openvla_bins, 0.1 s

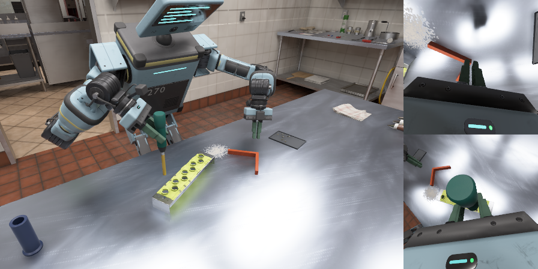R -119 4 726, 72 63 31, -6 50 -87, 29. L 237 6 1051, -2 97 24, 100 1 5, 7. Base. Camera 601, 0 -87 -49

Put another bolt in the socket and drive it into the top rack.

128 128 128 128 128 128 0 137 126 134 133 104 118 20 128 128 128
